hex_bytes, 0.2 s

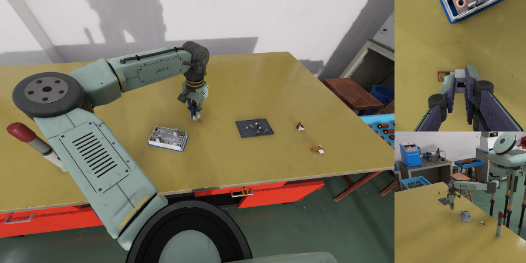R -6 467 484, 1 100 0, -79 0 62, 11. Base. Camera 541, 0 77 63, 100 0 0

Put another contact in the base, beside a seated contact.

90E81374D7E6809711FFF800800800
